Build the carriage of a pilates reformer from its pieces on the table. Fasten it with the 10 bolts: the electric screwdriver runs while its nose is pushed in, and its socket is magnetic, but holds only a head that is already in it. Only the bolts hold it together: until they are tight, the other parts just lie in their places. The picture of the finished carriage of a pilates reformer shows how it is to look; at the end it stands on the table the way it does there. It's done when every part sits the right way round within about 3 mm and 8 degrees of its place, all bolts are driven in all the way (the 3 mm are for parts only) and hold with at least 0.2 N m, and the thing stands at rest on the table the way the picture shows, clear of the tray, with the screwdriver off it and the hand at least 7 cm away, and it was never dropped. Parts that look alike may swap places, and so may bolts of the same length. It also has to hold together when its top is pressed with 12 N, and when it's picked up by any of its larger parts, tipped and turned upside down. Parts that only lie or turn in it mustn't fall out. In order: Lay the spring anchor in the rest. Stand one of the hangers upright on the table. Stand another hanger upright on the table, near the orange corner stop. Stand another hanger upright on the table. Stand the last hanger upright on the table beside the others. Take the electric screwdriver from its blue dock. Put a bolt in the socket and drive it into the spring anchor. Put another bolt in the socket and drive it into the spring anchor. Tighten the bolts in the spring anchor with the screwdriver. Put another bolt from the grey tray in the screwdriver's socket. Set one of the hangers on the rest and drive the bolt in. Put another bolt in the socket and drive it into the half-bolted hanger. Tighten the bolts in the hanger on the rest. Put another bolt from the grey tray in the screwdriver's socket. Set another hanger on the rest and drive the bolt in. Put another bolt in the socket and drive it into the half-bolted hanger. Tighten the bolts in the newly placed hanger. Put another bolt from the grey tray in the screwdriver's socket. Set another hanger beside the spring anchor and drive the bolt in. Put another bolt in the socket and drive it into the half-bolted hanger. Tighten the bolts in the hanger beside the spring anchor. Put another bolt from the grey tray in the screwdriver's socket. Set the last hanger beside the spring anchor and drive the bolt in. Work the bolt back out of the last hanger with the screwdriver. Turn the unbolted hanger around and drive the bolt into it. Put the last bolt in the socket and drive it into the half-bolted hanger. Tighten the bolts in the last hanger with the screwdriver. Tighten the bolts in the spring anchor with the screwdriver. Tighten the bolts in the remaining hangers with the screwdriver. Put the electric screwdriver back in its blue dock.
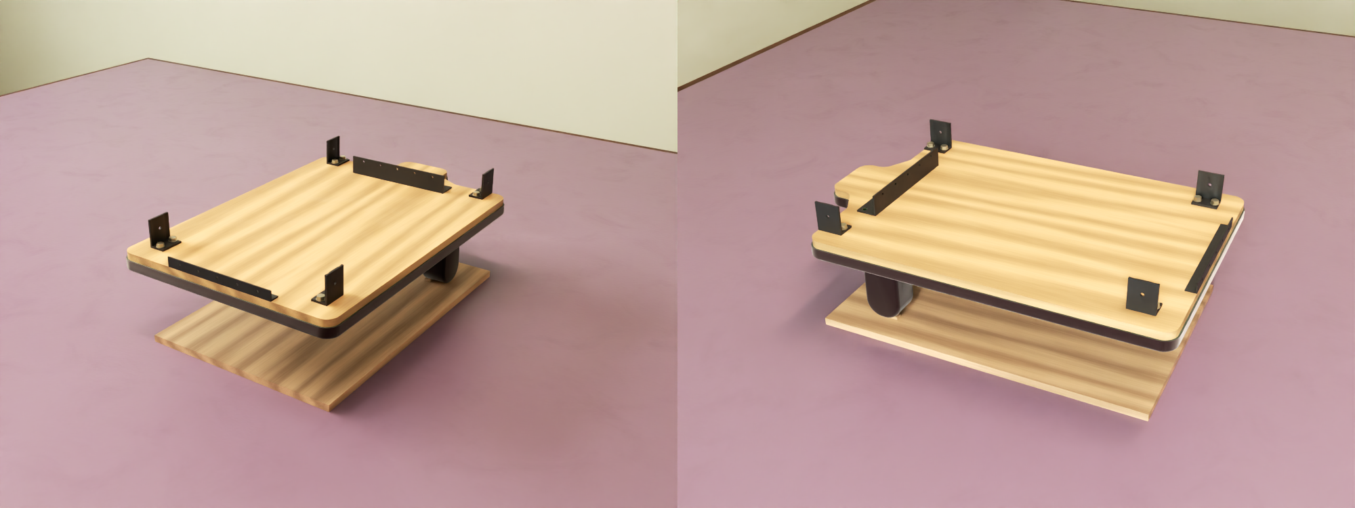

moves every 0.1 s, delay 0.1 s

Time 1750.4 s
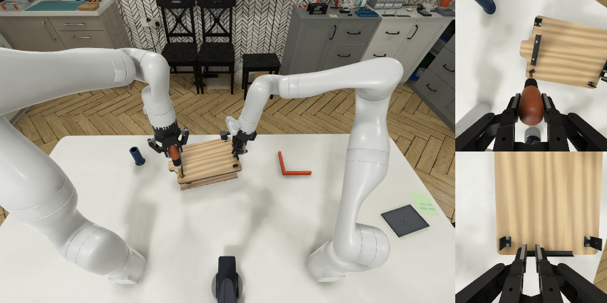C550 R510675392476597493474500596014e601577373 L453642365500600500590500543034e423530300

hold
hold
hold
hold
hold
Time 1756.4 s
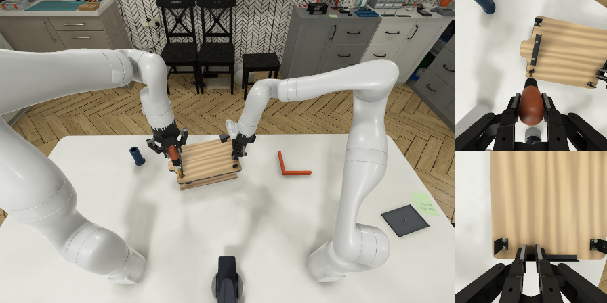C550 R510679392476597493474500596014e601578374 L453643365501600501590499543034e423529300

L497496499502500497500
L497495500
L497495500
hold
R503502502
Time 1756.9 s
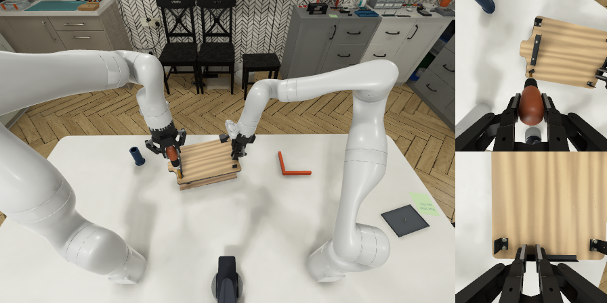C550 R509679392476597493473500596014e601579375 L452643365502600501590498542034e422529298

hold
hold
hold
hold
L498495500503500498500
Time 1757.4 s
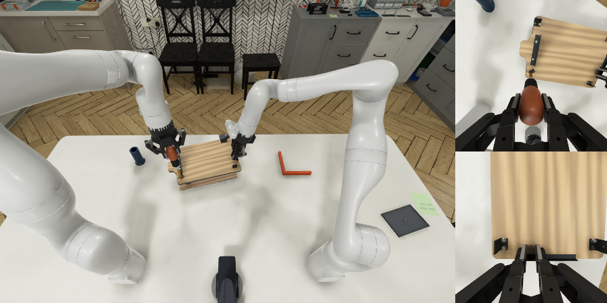C550 R509679392476597493473501596014e601579375 L452643364503600500590497543034e422529298

hold
hold
L499495501
hold
hold
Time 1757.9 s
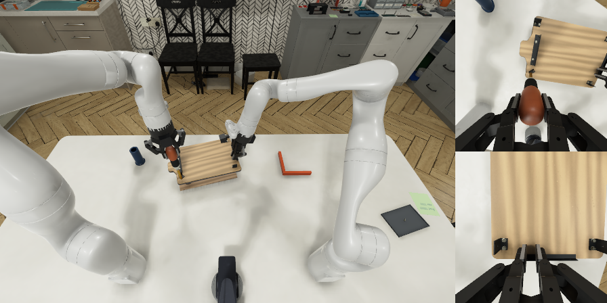C550 R509679392476597493473500596014e601579375 L451643364503600501590497542034e422529298

hold
hold
hold
hold
hold
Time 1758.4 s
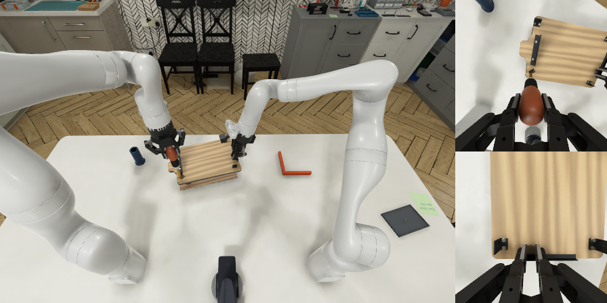C550 R509679392476597493473500596014e601579375 L451643364504600501590496542034e422529298

hold
hold
hold
hold
hold
